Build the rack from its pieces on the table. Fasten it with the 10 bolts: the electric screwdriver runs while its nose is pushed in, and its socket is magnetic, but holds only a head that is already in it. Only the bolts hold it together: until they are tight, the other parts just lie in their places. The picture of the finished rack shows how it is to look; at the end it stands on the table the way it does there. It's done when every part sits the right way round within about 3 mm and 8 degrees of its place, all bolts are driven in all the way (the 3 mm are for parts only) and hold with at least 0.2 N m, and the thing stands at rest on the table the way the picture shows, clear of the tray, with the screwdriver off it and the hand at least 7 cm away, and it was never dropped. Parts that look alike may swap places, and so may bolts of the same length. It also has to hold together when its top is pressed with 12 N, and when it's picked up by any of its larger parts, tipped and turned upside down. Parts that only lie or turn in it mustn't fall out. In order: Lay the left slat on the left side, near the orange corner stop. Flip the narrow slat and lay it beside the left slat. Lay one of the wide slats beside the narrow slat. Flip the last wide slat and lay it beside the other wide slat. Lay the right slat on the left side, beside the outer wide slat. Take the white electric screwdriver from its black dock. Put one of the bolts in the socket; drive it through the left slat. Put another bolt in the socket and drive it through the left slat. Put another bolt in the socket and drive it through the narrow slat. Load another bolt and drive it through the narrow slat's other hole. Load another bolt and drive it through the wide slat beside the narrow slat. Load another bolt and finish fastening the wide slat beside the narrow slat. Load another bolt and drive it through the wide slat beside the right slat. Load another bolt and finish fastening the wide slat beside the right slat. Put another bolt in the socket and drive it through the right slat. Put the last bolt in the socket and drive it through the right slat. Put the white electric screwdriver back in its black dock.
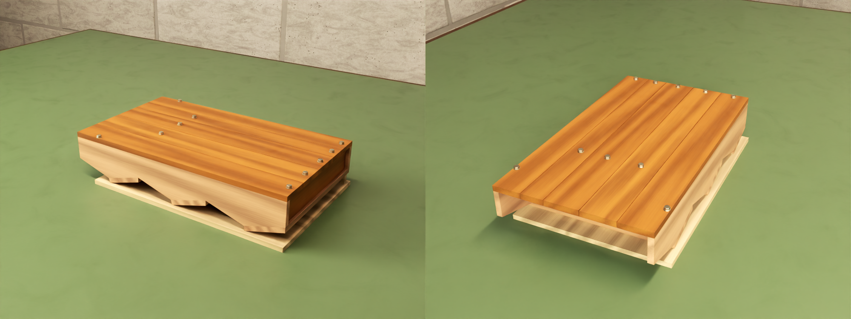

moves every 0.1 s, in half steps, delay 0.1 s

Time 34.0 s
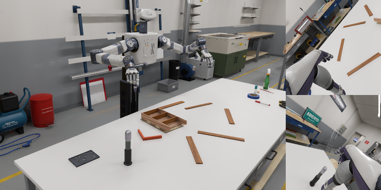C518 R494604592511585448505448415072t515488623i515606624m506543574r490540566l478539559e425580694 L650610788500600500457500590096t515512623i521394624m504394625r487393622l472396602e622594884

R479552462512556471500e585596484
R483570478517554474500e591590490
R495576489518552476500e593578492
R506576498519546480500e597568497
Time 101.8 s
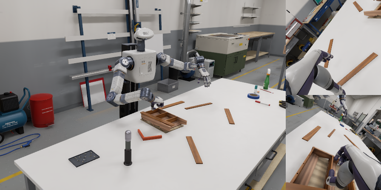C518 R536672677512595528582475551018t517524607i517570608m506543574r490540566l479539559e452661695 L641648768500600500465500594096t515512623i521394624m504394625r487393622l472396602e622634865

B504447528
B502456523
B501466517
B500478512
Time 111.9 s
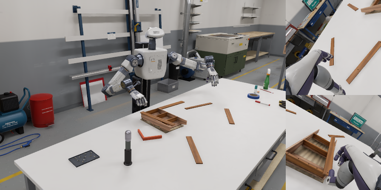C518 R509671685530595490559474423018t517524607i517570608m506543574r490540566l479539559e435667767 L663648776500600500482500598096t515512623i521394624m504394625r487393622l472396602e661634874

hold
hold
hold
hold
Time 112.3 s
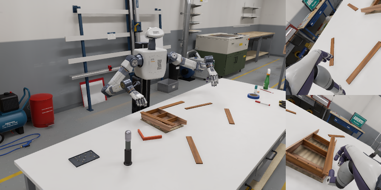C518 R509671685530595490559474423018t517524607i517570608m506543574r490540566l479539559e435667767 L663648775500600500482500598096t515512623i521394624m504394625r487393622l472396602e660634874

hold
hold
hold
hold
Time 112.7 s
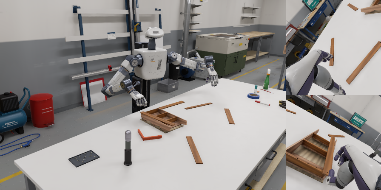C518 R509671685530595490559474423018t517524607i517570608m506543574r490540566l479539559e435667767 L663648775500600500482500598096t515512623i521394624m504394625r487393622l472396602e661634874

hold
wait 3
R501508498
R503518495
R503532495
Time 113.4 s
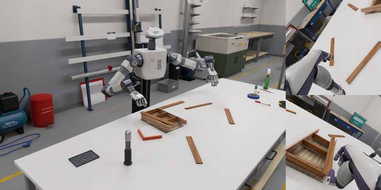C518 R509672685530595490559474423018t517524607i517570608m506543574r490540566l479539559e435667767 L663648775500600500482500598096t515512623i521394624m504394625r487393622l472396602e661634874

R501540498
R500540500
R500536500
R502526499
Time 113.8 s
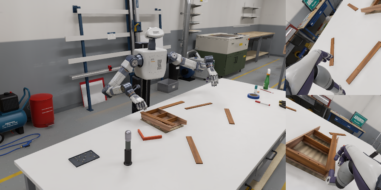C518 R509679684530595490559474423018t517524607i517570608m506543574r490540566l479539559e436669769 L663648775500600500482500598096t515512623i521394624m504394625r487393622l472396602e661634874

R501518498
R503508495
R503504495
R505502494
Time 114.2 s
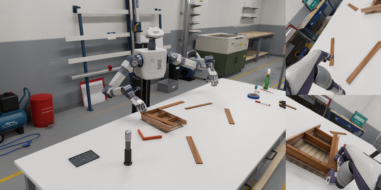C518 R510683684530595490559474423018t517524607i517570608m506543574r490540566l479539559e437670770 L663648775500600500482500598096t515512623i521394624m504394625r487393622l472396602e661634874

R505502494
hold
hold
R500496500
R497490503
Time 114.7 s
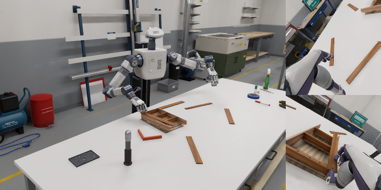C518 R510683683530595490559474423018t517524607i517570608m506543574r490540566l478539559e437670770 L663648776500600500482500598096t515512623i521394624m504394625r487393622l472396602e661634874

R497478505
R499466504
R498456501
R498454499
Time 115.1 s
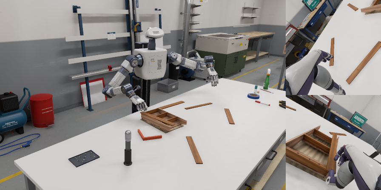C518 R510679684530595490559474423018t517524607i517570608m506543574r490540566l479539559e436669769 L663648775500600500482500598096t515512623i521394624m504394625r487393622l472396602e661634874

R498460501
R501468502
R501482502
hold
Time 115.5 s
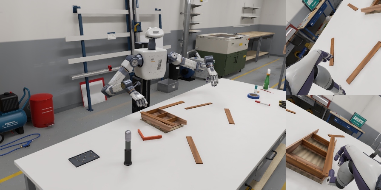C518 R510671684530595490559474423018t517524607i517570608m506543574r490540566l479539559e435666766 L663648775500600500482500598096t515512623i521394624m504394625r487393622l472396602e661634874

hold
hold
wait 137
R504500501501496502500t498493500i499507499
R514500504501490502500
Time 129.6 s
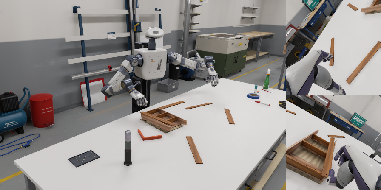C518 R510670684530595490559474423018t517524607i517570608m506543574r490540566l479539559e435666765 L663648775500600500482500598096t515512623i521394624m504394625r487393622l472396602e661634874

R528500511503478503500t499495500
R546502522505464503500i500502500
R563502530506450505500e518484449
R579504535506440507500
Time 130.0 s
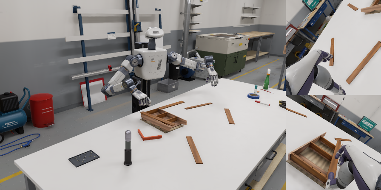C518 R518671688528596499575478438028t516517607i516577607m506543574r490540566l479539559e436663758 L663648775500600500482500598096t515512623i521394624m504394625r487393622l472396602e661634874

R588504539505434509500
R590506543505430511500
R590506543505430511500
R589506541503430510500
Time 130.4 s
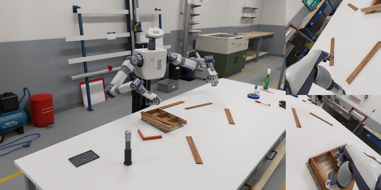C518 R533672696519597512595484472028t516517607i516577607m506543574r490540566l479539559e443661747 L663648775500600500482500598096t515512623i521394624m504394625r487393622l472396602e661634874

R591506542501430510500
R592506544499430511500
R590504543499432511500
R582502539498440509500
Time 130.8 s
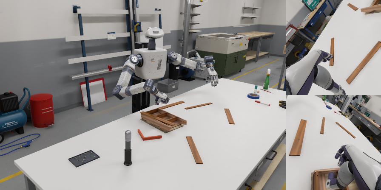C518 R550673704505598518598492519028t516517607i516577607m506543574r490540566l479539559e462659734 L663648775500600500482500598096t515512623i521394624m504394625r487393622l472396602e661634874

R567502530498452507500
R546504522497466505500
R527502513499480502500
R512502505
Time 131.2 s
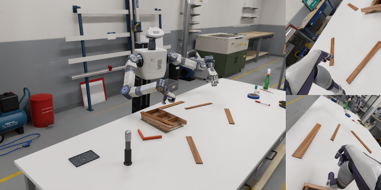C518 R561674710494598517588497548028t516517607i516577607m506543574r490540566l479539559e480656728 L663648775500600500482500598096t515512623i521394624m504394625r487393622l472396602e661634874

hold
hold
hold
hold
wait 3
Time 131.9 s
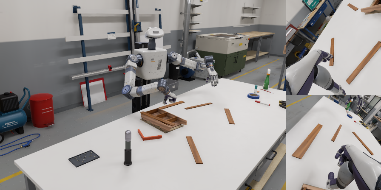C518 R562674710494598517587497549028t516517607i516577607m506543574r490540566l479539559e482656728 L663648775500600500482500598096t515512623i521394624m504394625r487393622l472396602e661634874

B501498501
B503491504
R500500500 B505480508
B508469513
B511459518
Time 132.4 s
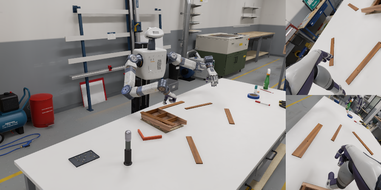C518 R561674708494598517586497550028t516517607i516577607m506543574r490540566l479539559e480656724 L661648775500600499481500598096t515512623i521394624m504394625r487393622l472396602e658634873

B512451521
B513444524
B514438526
B513433529
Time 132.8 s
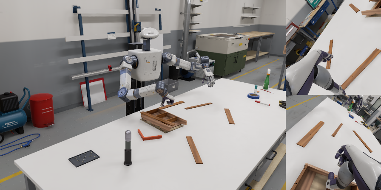C518 R555674696493598516583497555028t516517607i516577607m506543574r490540566l479539559e473656708 L650648768500600500475500597096t515512623i521394624m504394625r487393622l472396602e641634867

B512432529
B511431529
B509431529
B507436527
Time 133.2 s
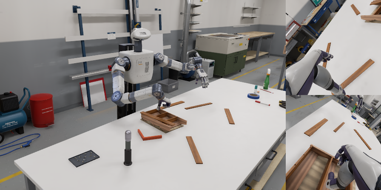C518 R545674679492598516579497562028t516517607i516577607m506543574r490540566l479539559e463656684 L634648759500600500467500594096t515512623i521394624m504394625r487393622l472396602e617634857

B506440525
B504447523
B503454520
B502463515
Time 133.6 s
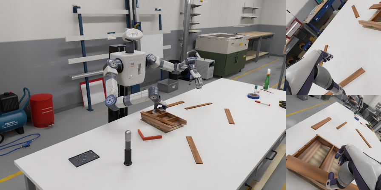C518 R536674665491598515574497568028t516517607i516577607m506543574r490540566l479539559e454656664 L619648752500600500460500592096t515512623i521394624m504394625r487393622l472396602e595634848

B500474511
B500485506
hold
hold
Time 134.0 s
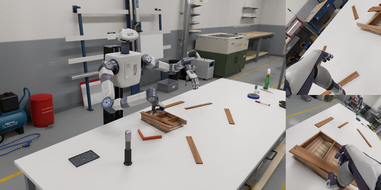C518 R531674659490598515571496570028t516517607i516577607m506543574r490540566l479539559e450656655 L611647748500600500457500590096t515512623i521394624m504394625r487393622l472396602e584634843

hold
hold
hold
hold
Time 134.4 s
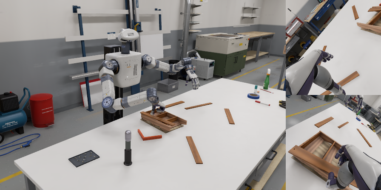C518 R532674659490598515571497570028t516517607i516577607m506543574r490540566l479539559e450656655 L612648748500600500457500590096t515512623i521394624m504394625r487393622l472396602e585634843

hold
hold
hold
hold
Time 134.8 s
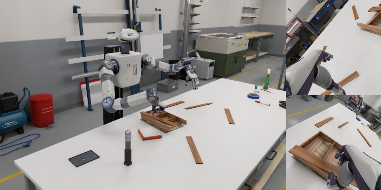C518 R532674659490598515571497570028t516517607i516577607m506543574r490540566l479539559e450656655 L612648748500600500457500590096t515512623i521394624m504394625r487393622l472396602e584634843

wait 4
R500502500
R501512502
R501524502
R503532503
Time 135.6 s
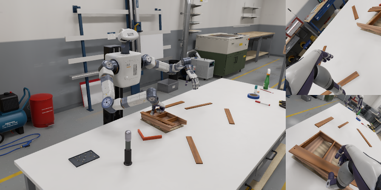C518 R532674659490598515571497570028t516517607i516577607m506543574r490540566l479539559e450656655 L612648748500600500457500590096t515512623i521394624m504394625r487393622l472396602e584634843

R503532503
R503522503500498500500
hold
R500500500
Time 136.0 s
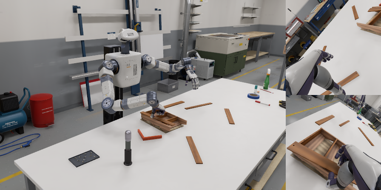C518 R532680660490598515571497570028t516517607i516577607m506543574r490540566l479539559e449658657 L612648748500600500457500590096t515512623i521394624m504394625r487393622l472396602e584634843

hold
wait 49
R500504500
R500508500
R500510500500502500500
